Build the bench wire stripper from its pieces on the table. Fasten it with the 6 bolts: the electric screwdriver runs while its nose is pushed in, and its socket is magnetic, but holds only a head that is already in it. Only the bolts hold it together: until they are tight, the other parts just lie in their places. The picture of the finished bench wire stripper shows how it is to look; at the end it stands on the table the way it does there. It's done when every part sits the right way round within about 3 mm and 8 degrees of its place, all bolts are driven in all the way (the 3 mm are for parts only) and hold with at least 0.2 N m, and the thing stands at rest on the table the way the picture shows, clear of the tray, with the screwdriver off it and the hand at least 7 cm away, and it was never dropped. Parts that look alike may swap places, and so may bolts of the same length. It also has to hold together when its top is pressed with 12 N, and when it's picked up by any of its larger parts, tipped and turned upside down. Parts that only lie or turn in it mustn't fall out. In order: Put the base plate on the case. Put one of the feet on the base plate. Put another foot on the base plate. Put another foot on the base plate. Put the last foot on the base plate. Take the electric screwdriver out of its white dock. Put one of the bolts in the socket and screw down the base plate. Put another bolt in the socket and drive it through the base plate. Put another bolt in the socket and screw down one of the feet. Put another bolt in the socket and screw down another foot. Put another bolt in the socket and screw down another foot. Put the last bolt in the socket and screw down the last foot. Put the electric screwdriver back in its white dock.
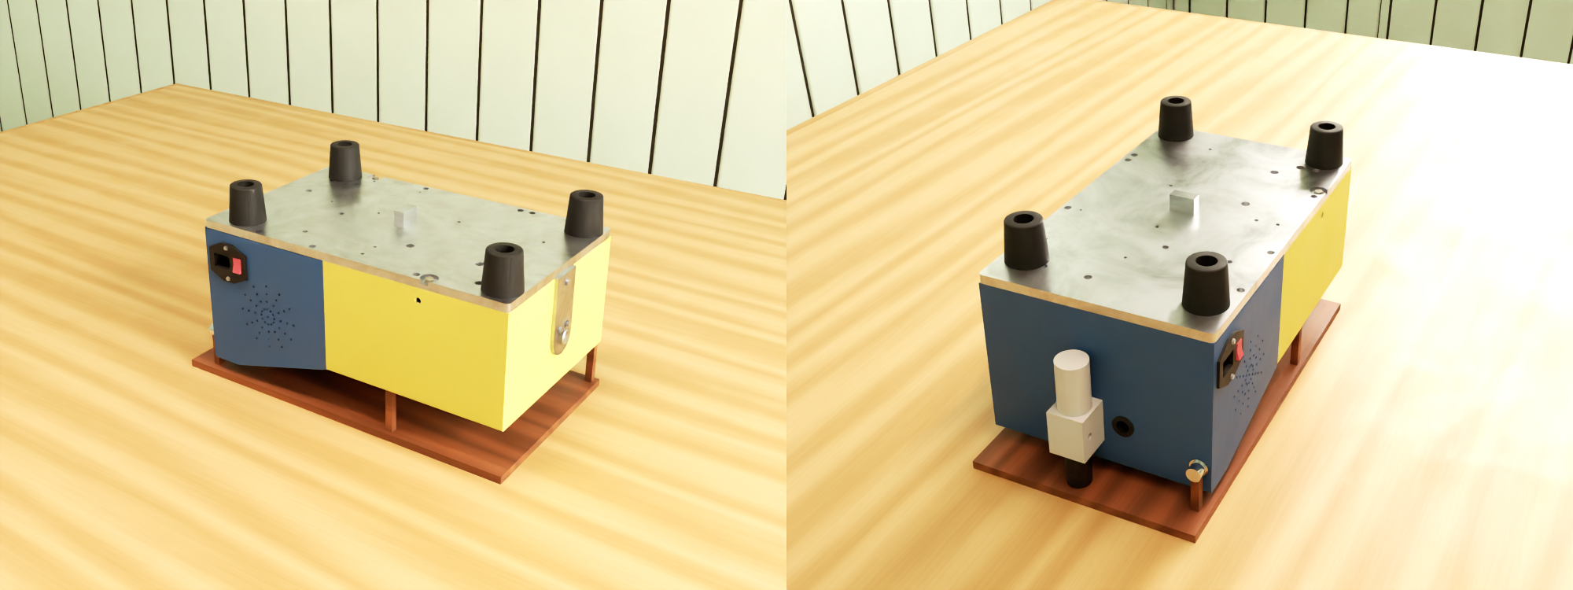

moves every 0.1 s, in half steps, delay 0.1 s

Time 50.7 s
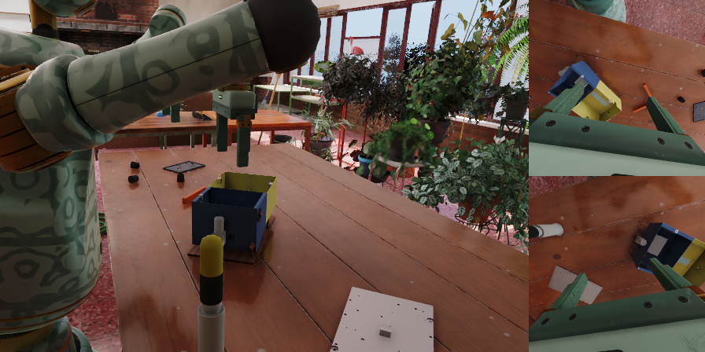C517 R484549439499600500461500592110e501493369 L442540502499600500461500592110e401511556

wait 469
R503502496500502500460
R510506493500504500460
R521516484500506500460 L499498498
R536526474500512500460
R551534464500518500468
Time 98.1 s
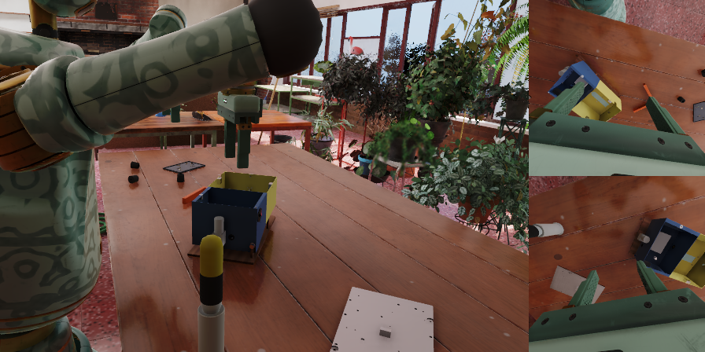C517 R489552436499600500466500594039e502495365 L442540502499600499461500592110e401511556

R562542459500520500500
R569546455500522500500
R571546454499522498500
R570546452499524498500
R570546452499524498500 L498500501
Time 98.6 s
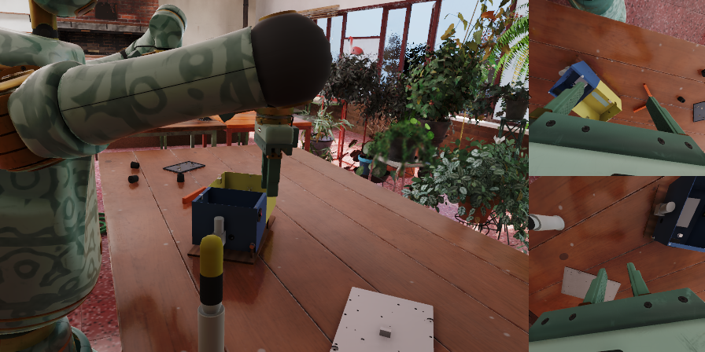C517 R505563426499600500483500599036e503501355 L442540502500600499461500592110e401511556

R571546454500524500500
R571548454500522500500
R570548452501522497500
R570546452501522497500
R570546452499524498500
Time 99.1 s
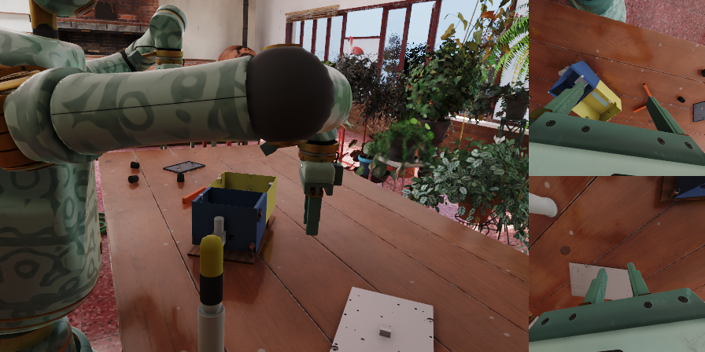C517 R524575414499600500504500600036e502509346 L442541502499600499461500592110e401511556

R570546452499524498500
R570546452499522498500
R572546452500522500500
R570546452502522499500
R567546456501522497500
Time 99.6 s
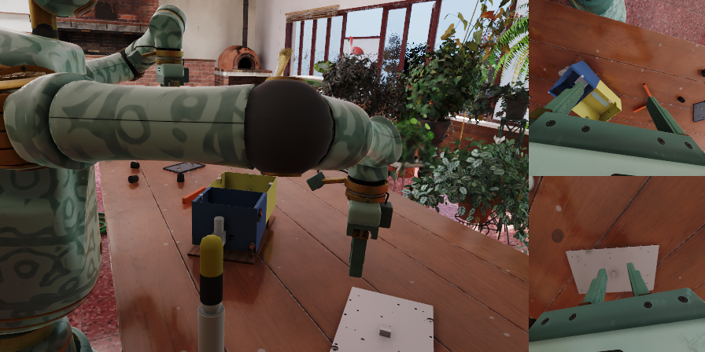C517 R543588402498600500525500597036e502516344 L442540502500600500461500592110e401511556

R558546463499520498500
R544542473499514498500
R529534483499510498500
R516522492
R505512497
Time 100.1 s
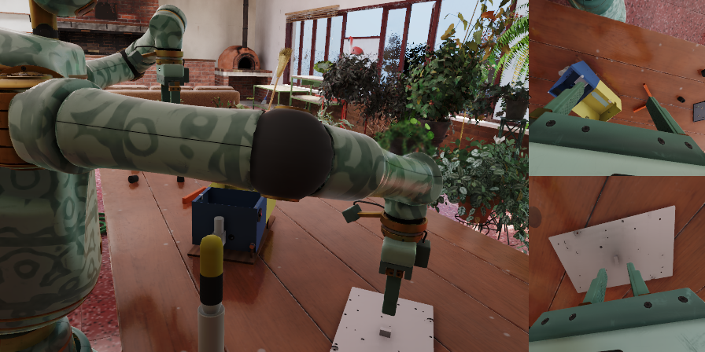C517 R555599394499600500538500592036e503523347 L442540502499600500461500592110e401511556

hold
hold
hold
hold
R500500500
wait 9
R497504499
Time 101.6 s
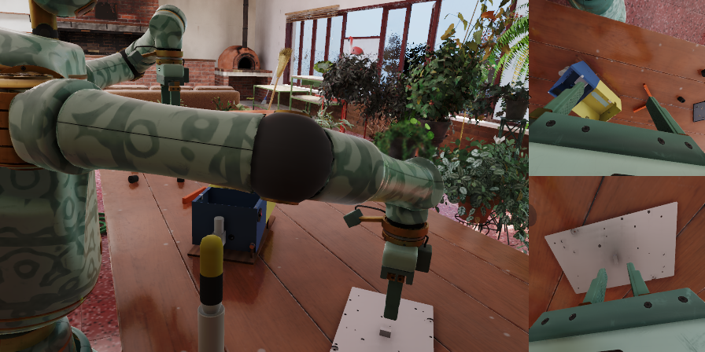C517 R555600394500600500538500592036e503524347 L442541502499600499461500592110e401511556

R497510499
R497518499
R496524500
R496532500
R496536500
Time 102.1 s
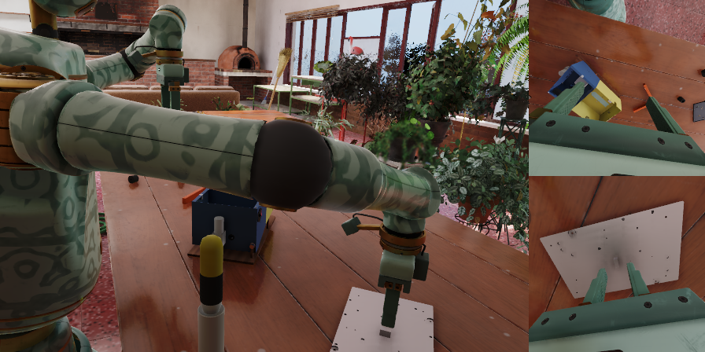C517 R555605394499600500538500592036e503526348 L442541502499600499461500592110e401511556

R497534499499500498500
R497528499
R498518501
R498510501
R500504500
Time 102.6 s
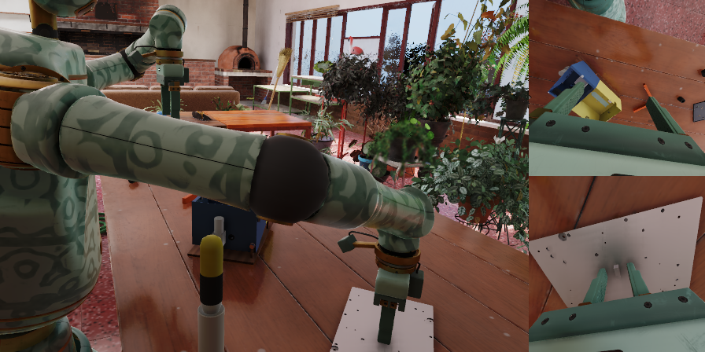C517 R554612394500600500538500592036e503530349 L442540502499600499461500592110e401511556

hold
hold
R499498498500500500464
hold
hold
hold
